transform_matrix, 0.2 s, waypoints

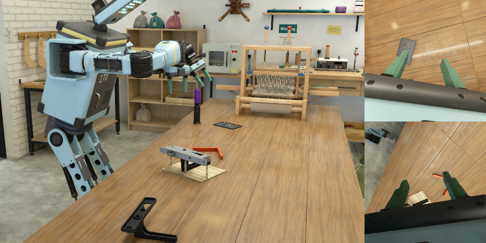R 459 29 284, 0 0 -100, 71 70 1, 70. L 540 350 282, 57 0 -82, -41 -86 -29, 67. Base. Camera 960 -1937 637, -23 94 -24, 97 24 1
right matrix: -0.705 0.709 0.005 0.459 0.709 0.705 0.005 0.029 0.000 0.007 -1.000 0.284; gripper: 0.070
left matrix: 0.707 -0.414 0.574 0.540 -0.503 -0.864 -0.004 0.350 0.498 -0.285 -0.819 0.282; gripper: 0.067
base: 0.000 0.000 0.000

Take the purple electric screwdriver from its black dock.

left matrix: 0.706 -0.416 0.573 0.540 -0.503 -0.864 -0.007 0.350 0.498 -0.284 -0.819 0.282
base: 0.000 0.029 -0.001
